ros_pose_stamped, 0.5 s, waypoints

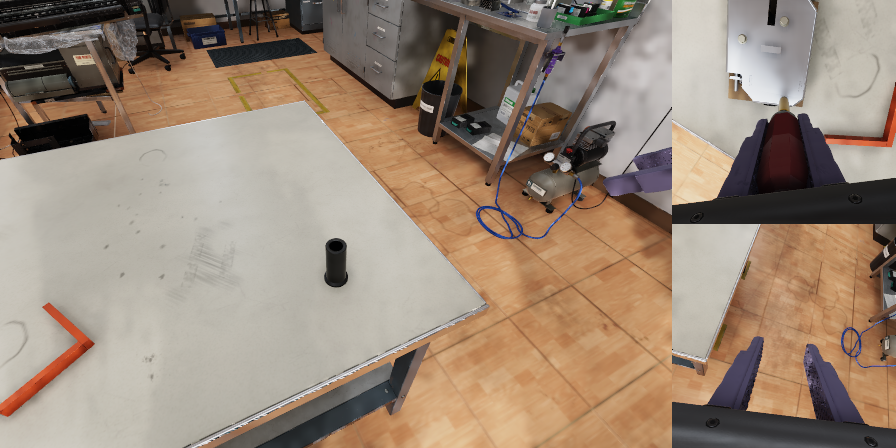R 513 -367 1048, 64 17 -74, 52 -81 26, 46. L 240 609 928, -1 0 -100, 95 -31 -1, 32. Base. Camera 151 3 1300, 71 3 -70, 4 -100 0
right_pose: {position: {x: 0.5133, y: -0.3666, z: 1.0485}, orientation: {x: 0.882, y: 0.307, z: 0.357, w: 0.026}}
right_gripper: {position: 0.0464}
left_pose: {position: {x: 0.2399, y: 0.6093, z: 0.9283}, orientation: {x: -0.808, y: -0.589, z: 0.003, w: 0.002}}
left_gripper: {position: 0.0321}
base: {forward: 0.0000, left: 0.0000, turn_left: 0.000}

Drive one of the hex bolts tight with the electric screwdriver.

right_pose: {position: {x: 0.5138, y: -0.3668, z: 1.0489}, orientation: {x: 0.881, y: 0.313, z: 0.355, w: 0.020}}
left_pose: {position: {x: 0.2399, y: 0.6093, z: 0.9243}, orientation: {x: -0.810, y: -0.586, z: 0.001, w: 0.001}}
left_gripper: {position: 0.0000}
